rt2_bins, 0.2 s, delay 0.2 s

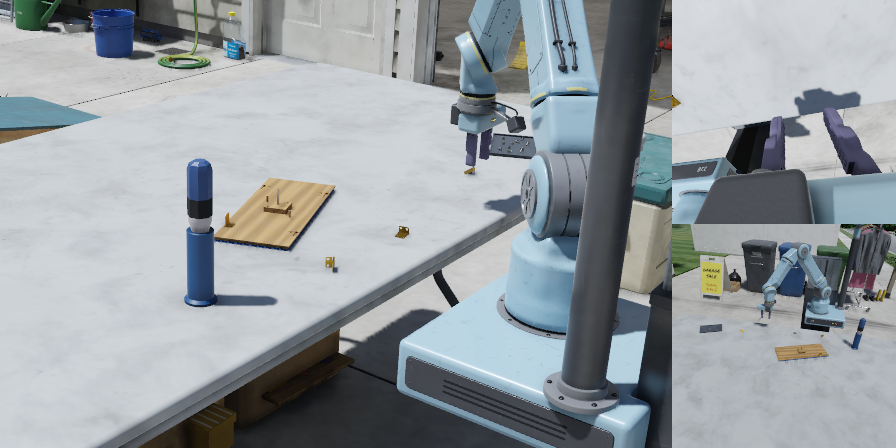R 408 -357 94, 0 -1 -100, 2 -100 1, 40. Base. Camera -468 1252 680, 55 -75 -37, -80 -60 4

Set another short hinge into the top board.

0 129 155 128 125 140 158 114 128 128 128
